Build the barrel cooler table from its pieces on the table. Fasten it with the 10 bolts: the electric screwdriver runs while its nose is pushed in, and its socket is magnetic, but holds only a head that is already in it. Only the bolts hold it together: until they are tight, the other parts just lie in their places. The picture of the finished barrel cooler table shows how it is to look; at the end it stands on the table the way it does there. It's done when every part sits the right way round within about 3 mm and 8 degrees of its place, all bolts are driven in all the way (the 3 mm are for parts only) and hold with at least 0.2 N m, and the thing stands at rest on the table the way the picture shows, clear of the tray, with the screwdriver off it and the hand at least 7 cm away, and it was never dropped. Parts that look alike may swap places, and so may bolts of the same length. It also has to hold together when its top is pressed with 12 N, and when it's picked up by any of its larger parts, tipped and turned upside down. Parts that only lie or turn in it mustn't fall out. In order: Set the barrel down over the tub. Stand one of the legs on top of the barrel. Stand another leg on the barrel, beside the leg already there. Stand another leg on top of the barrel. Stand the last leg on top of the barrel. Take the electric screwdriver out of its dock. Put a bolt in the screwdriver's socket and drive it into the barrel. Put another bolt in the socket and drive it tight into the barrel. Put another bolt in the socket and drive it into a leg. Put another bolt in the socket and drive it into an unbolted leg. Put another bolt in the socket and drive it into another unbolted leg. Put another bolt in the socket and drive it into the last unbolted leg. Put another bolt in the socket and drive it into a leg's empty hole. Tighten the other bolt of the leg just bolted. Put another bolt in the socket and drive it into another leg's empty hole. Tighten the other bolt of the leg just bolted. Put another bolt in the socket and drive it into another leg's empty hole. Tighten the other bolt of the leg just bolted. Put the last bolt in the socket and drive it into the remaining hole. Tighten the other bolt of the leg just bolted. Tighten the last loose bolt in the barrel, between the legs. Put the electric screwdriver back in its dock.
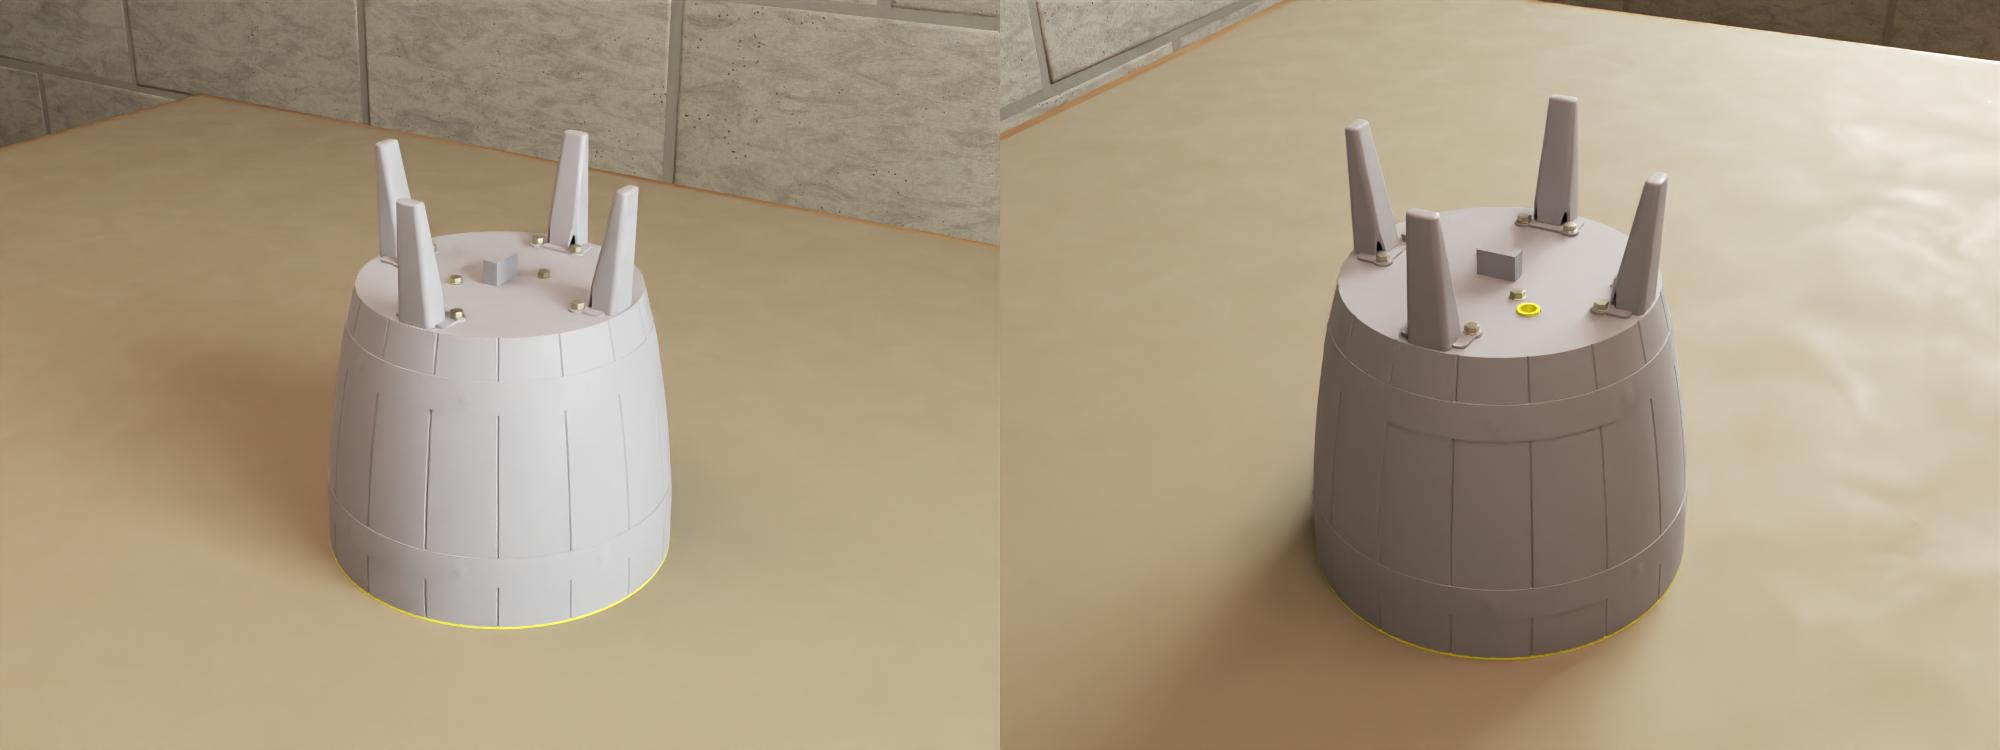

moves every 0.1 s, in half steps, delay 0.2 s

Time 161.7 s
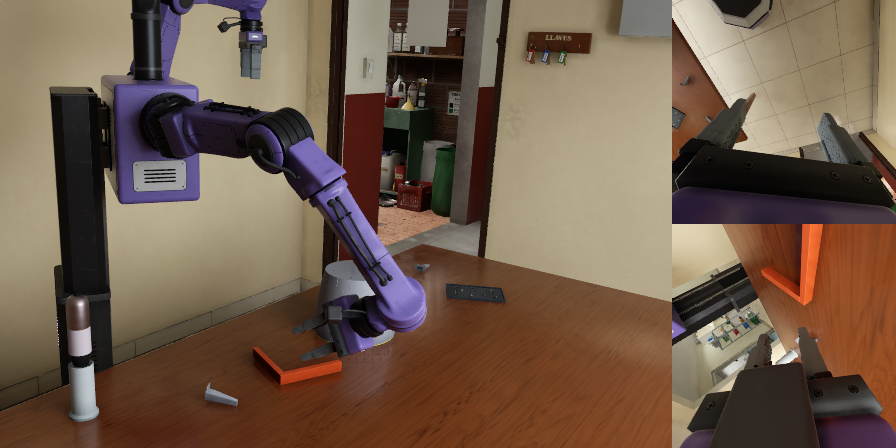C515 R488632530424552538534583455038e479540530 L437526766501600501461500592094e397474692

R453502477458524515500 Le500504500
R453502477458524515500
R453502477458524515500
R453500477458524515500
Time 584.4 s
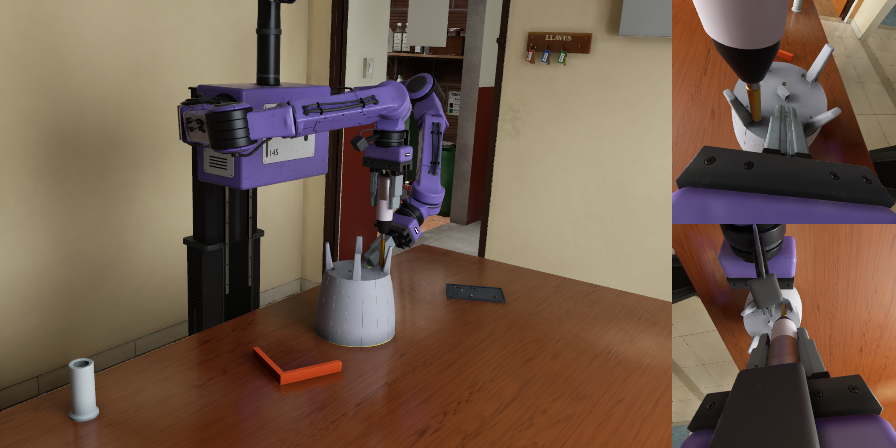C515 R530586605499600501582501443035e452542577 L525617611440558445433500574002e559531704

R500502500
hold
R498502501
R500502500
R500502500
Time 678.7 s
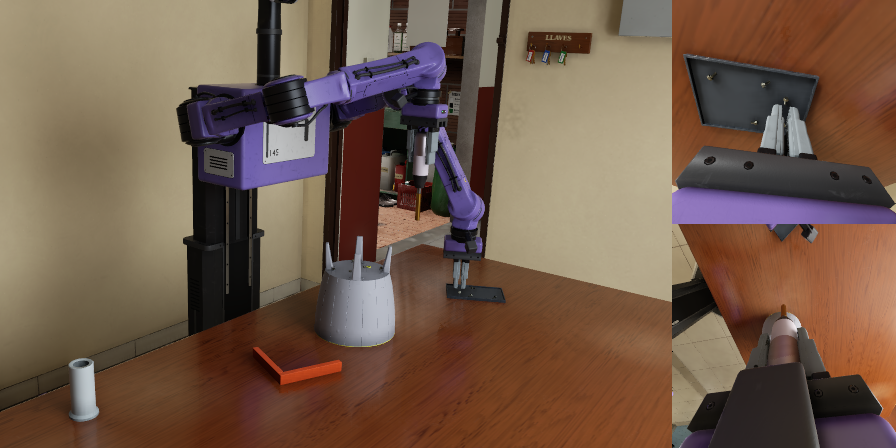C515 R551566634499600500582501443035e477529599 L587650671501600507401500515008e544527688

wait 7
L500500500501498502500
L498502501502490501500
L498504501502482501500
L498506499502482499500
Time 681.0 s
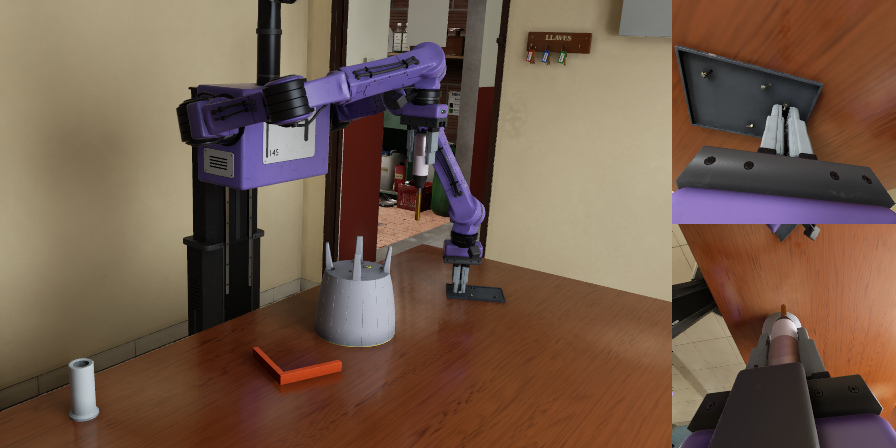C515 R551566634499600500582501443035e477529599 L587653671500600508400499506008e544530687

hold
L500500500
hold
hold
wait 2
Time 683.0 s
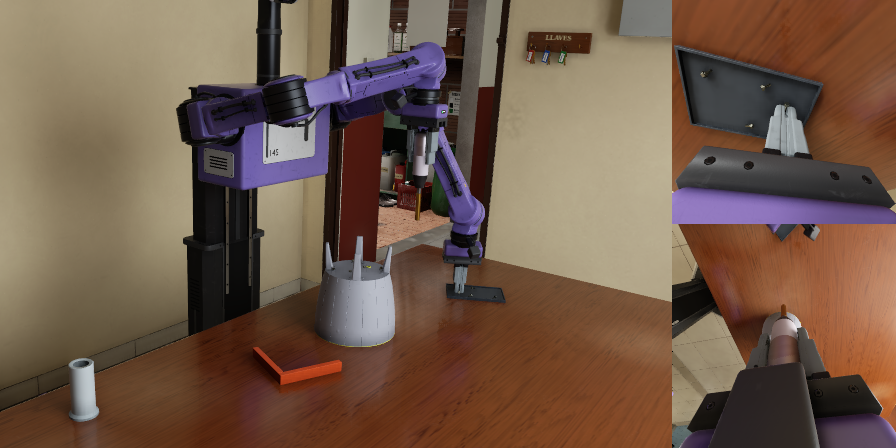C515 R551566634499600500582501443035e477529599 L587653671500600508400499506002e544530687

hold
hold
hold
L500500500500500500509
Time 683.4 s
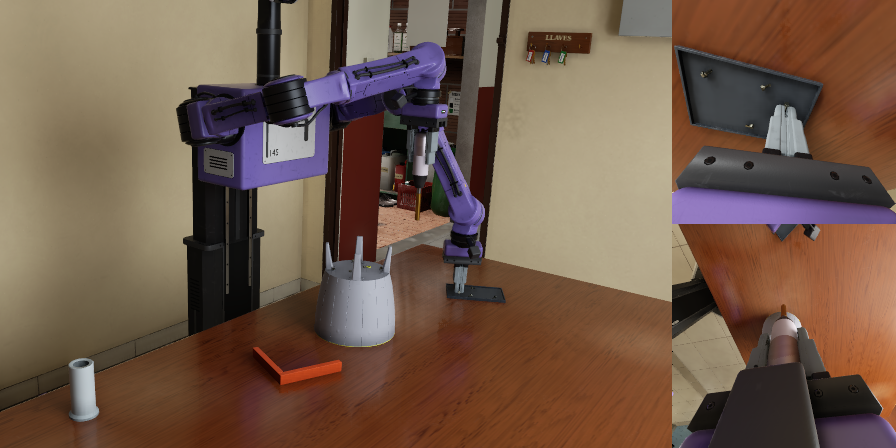C515 R551566634499600500582501443035e477529599 L587653671500600508400499506002e544530687

hold
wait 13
L498494501
L498474499
L495454497496502501500
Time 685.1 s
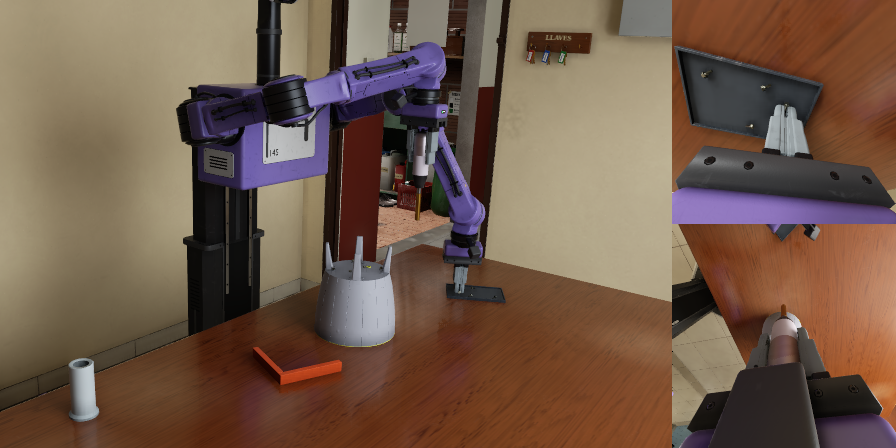C515 R551566634499600500582501443035e477529599 L587653671500600508400499506002e544530687

L489444488485506506500
L480446480474510513500
L472456472465514517500
L471464466460518521500
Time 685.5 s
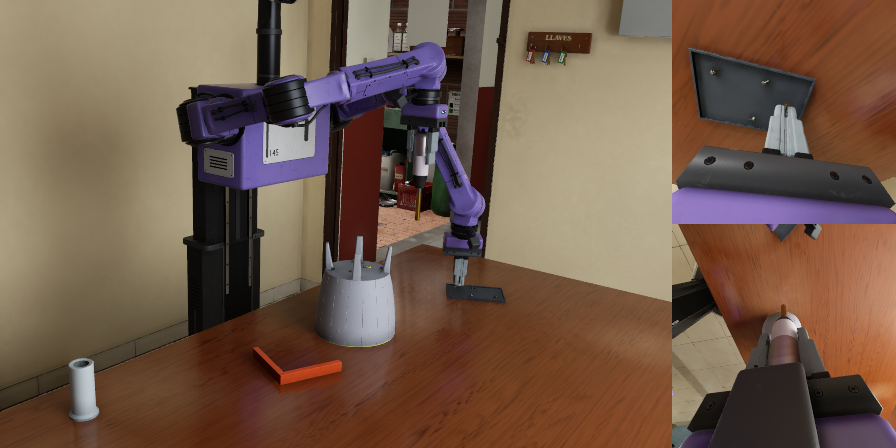C515 R551566634499600500582501443035e477529599 L586646670499600504400498507002e543525689

L468466463458520519500
L469466459456520520500
L467464459456518520500
L467464461456518522500
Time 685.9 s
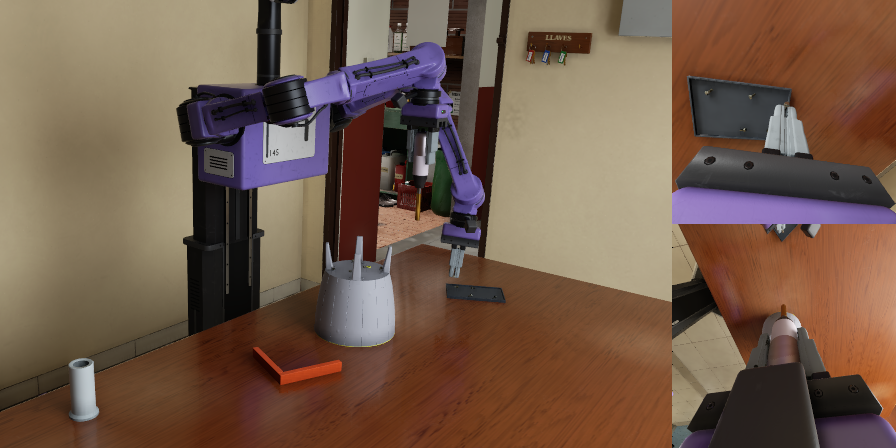C515 R551566634499600500582501443035e477529599 L582641665488598484402491518002e551518701

L468464463456518522500
L466464463456520522500
L466464463456520522500
L466464463456518520500
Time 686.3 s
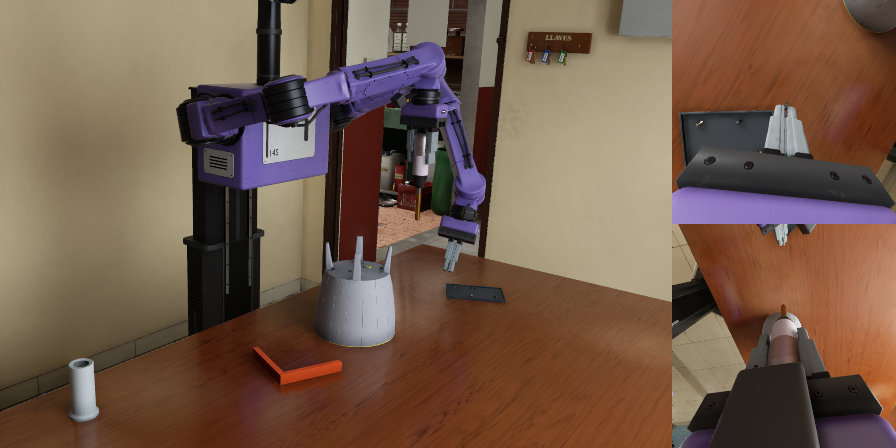C515 R551566634499600500582501443035e477529599 L577635659474590464406486531002e559518715

L466464465456518520500
L469462467456518520500
L469460467456518522500
L469458467456518522500
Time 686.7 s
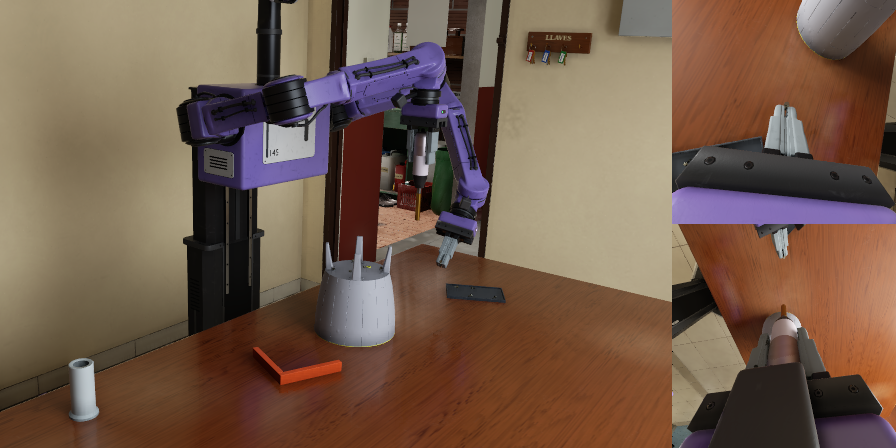C515 R551566634499600500582501443035e477529599 L571630653460575447412484544002e566524727

L467458469456518522500
L468458471456518520500
L470458471456518520500
L470458471456518520500
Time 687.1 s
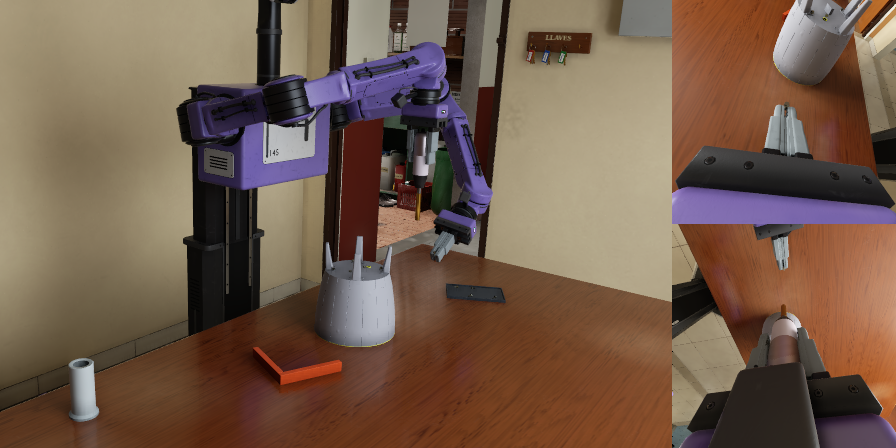C515 R551566634499600500582501443035e477529599 L566624648447556437419486557002e569533735

L470458471456520520500
L470458473456520522500
L468460473458518519500
L466460472463516518500
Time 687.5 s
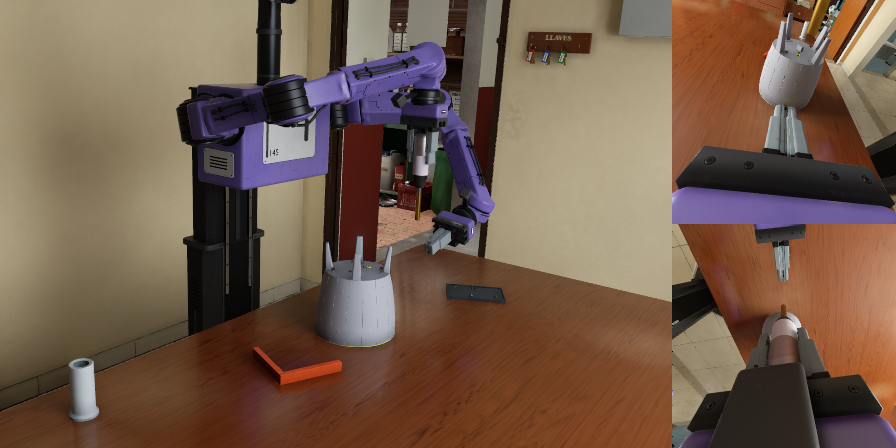C515 R551566634499600500582501443035e477529599 L562618643435533432426493567002e571542737

L458460465474510513500
L455462462486506508500
L460470467
L472478478
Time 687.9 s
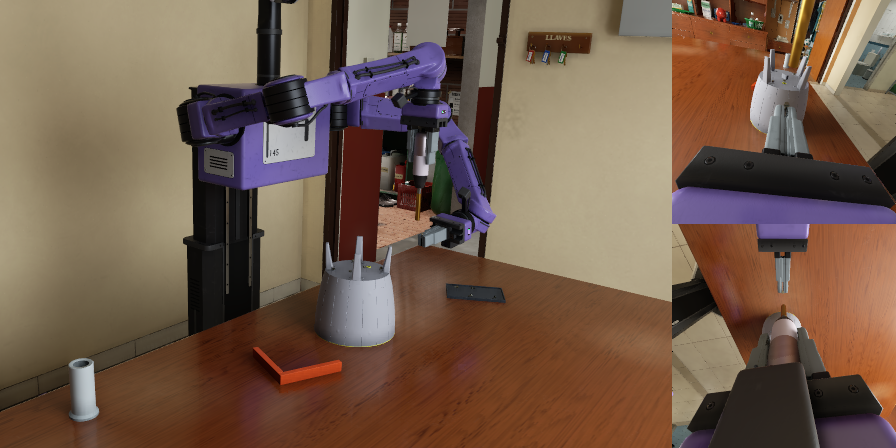C515 R551566634499600500582501443035e477529599 L556612638427514433432500574002e571550734

L484486488
L492490494
L497492497
L498492499
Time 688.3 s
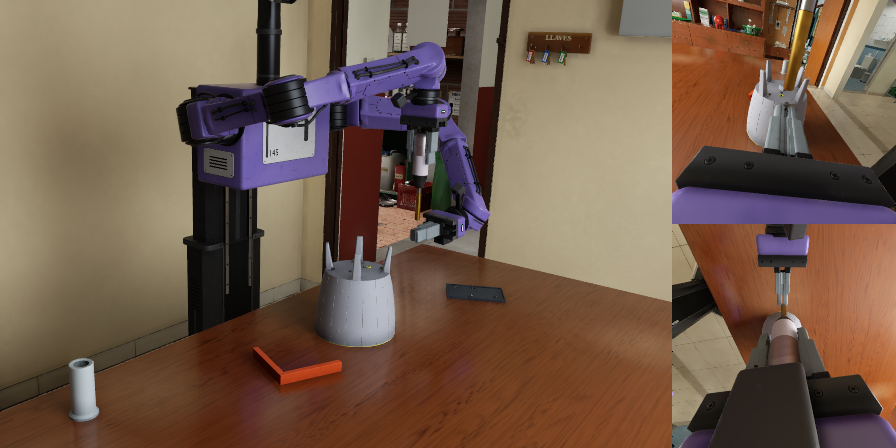C515 R551566634499600500582501443035e477529599 L552608634426512433433500574002e571549732

hold
hold
hold
hold
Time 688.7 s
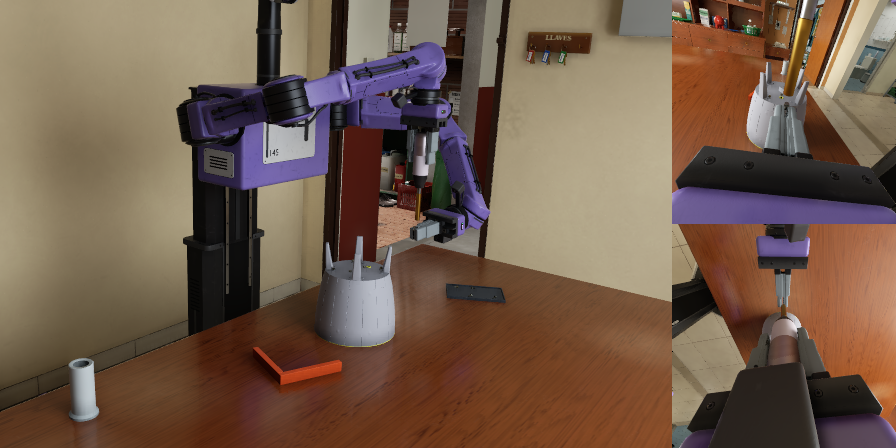C515 R551566634499600500582501443035e477529599 L551607634426512433433500574002e571548732

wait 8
R496500501
R488508501
R484514500
R485514500
R492512500
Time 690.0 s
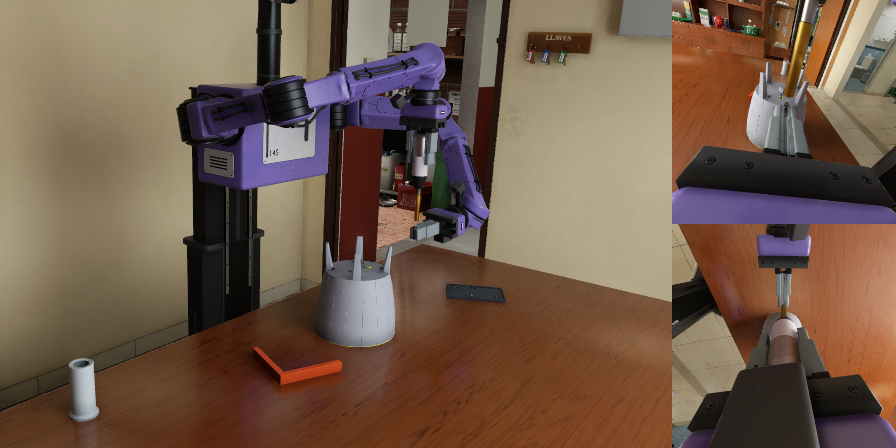C515 R550567634499600500582501443035e477530599 L552607634426512433433500574002e571548732

R498510501
R500508500 L501498502
R500506500
R500506500
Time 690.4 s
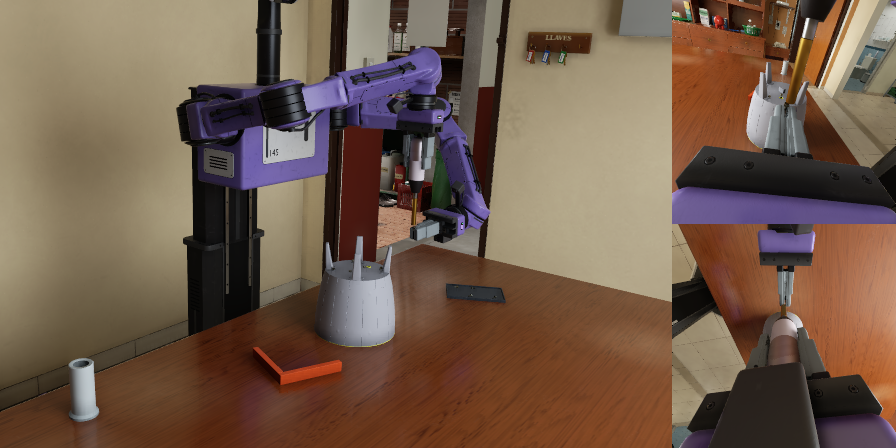C515 R549569634499600500582501443035e476531597 L552607634426512433433500574002e571548732

R498506499
R498508499 L498498501498500501500
R498506501 L500498500
R500506500 L498496499495500505500
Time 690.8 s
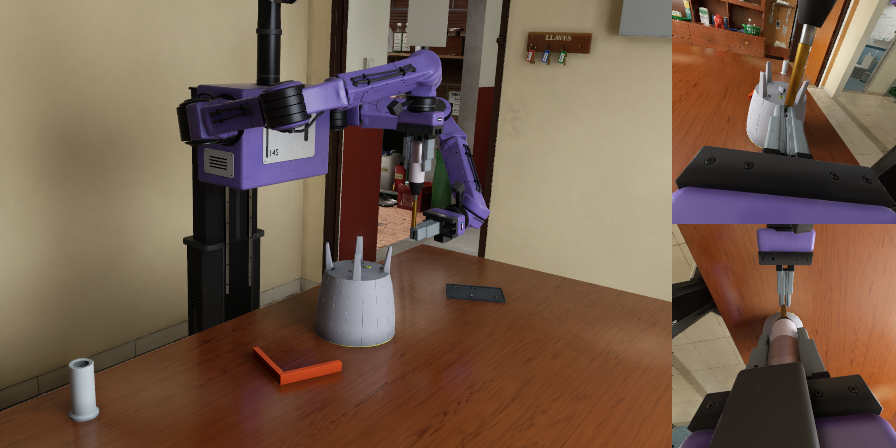C515 R549570634499600500582501443035e476532597 L552607634426513433433500574003e571548733

L498496499487500514500
R500502500 L498496499482500517500
R501498502 L498496501485500514500
R501494502 L500496500
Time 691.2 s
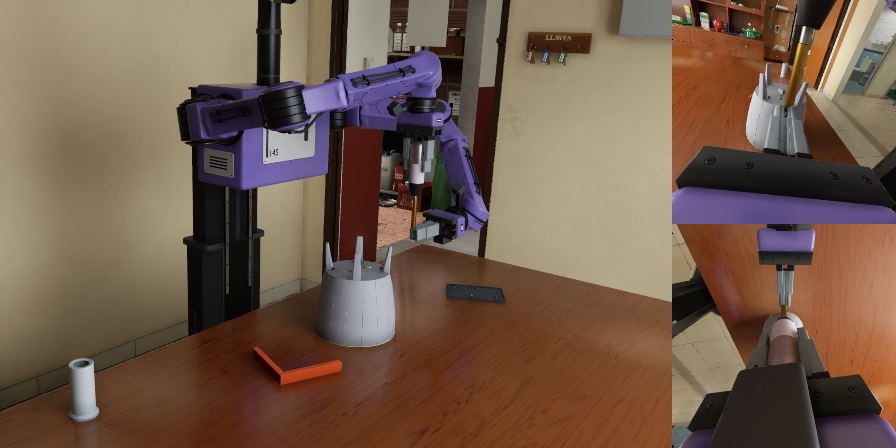C515 R549570634499600500582501443035e476532597 L551608634426508433433500574003e570549732

R498490501
R499488502 L498498501499500502500
R502488501
R507488504
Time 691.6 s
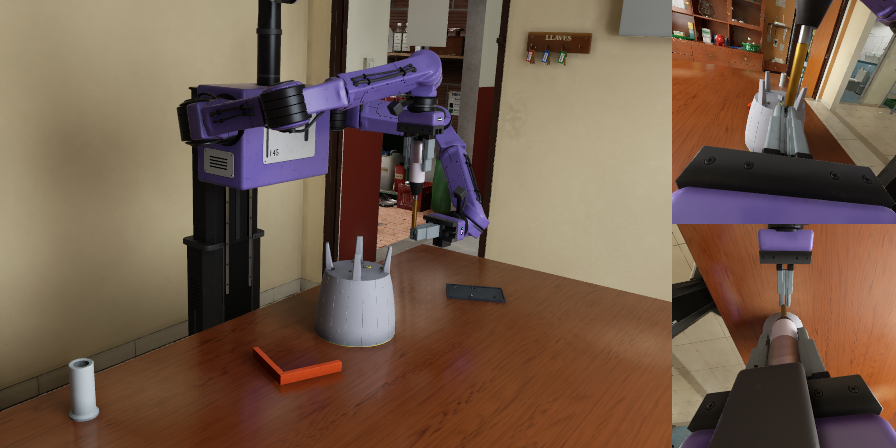C515 R549570634499600500582501443035e476532597 L551607634426501433433501574002e570553732

R511490503
R510492506 L500500500
R505492503
hold
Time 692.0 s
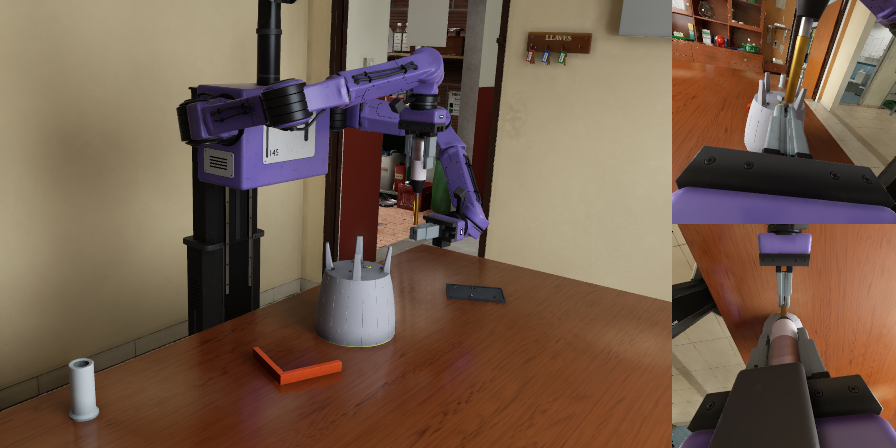C515 R550568634499600500582501443035e477531598 L551607634426501433433501574002e570554732

R500494500 L498500501
hold
R500496500
hold
hold
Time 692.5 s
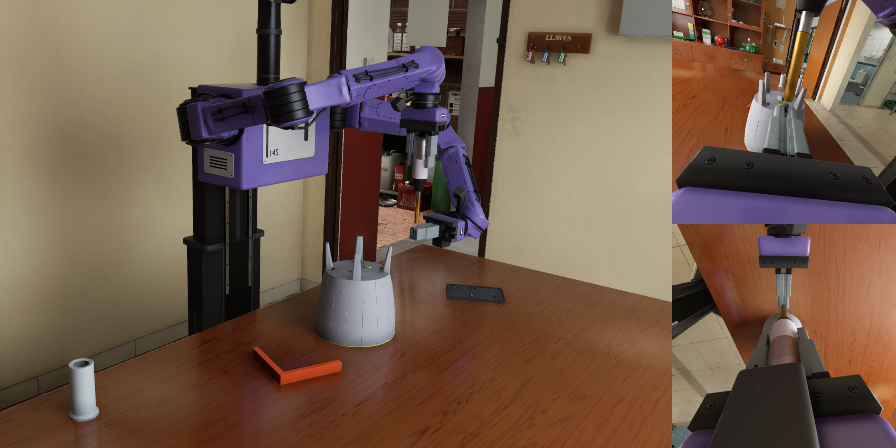C515 R551568634499600500582501443035e477530599 L551607633426501433433501574002e570554732

hold
hold
L500500500
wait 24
R498500499
R492504494
R490506492
R492506494
L498498501
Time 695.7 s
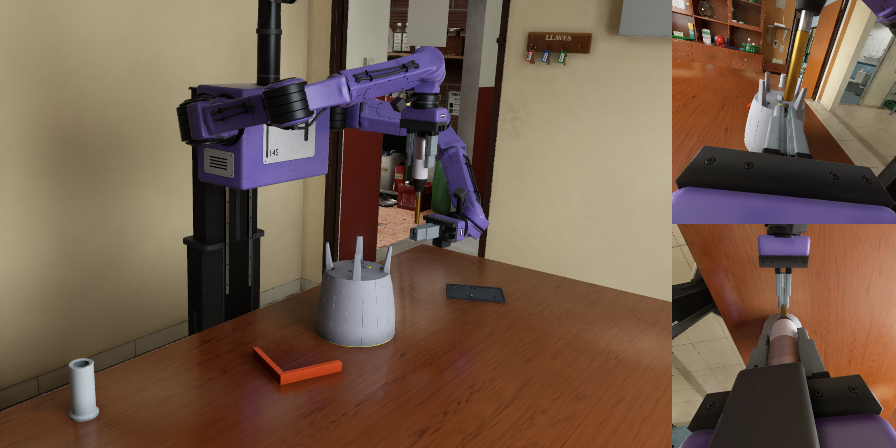C515 R551568634499600500582501443035e477531598 L551607634426501433433501574002e570554732

R498502501
hold
R498500501
R498502501
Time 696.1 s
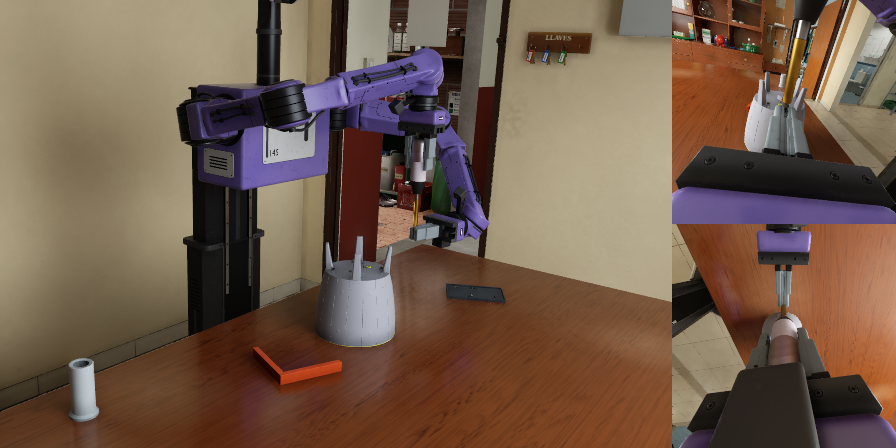C515 R550569633499600500582501443035e476531597 L551607634426501433433500574002e570554732

R498504501
R498506501
R500506500
R500510500
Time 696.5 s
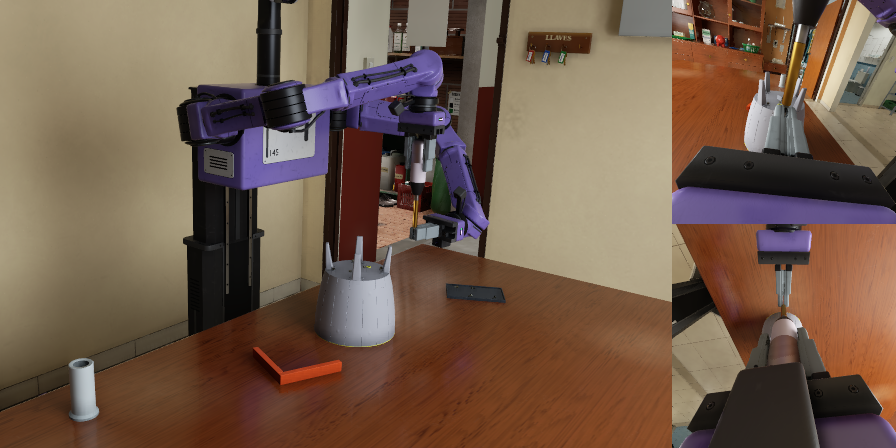C515 R550570633499600500582501443035e476532597 L551607634426501433433500574002e570554732

R500512500
R498512501
R498510501
hold
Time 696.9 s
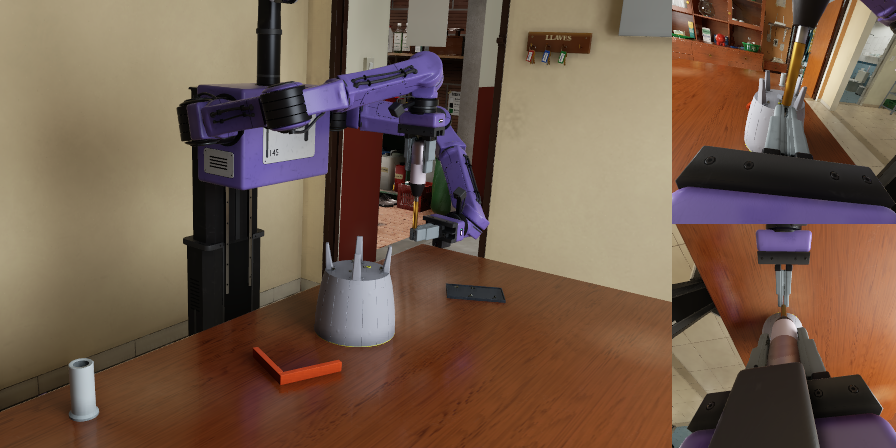C515 R550571633499600501582501443035e476533597 L551608634426502433433500574002e570554732

R500508500 L500494500498500501509
R500504500
R500500500
R498496501 L500496500
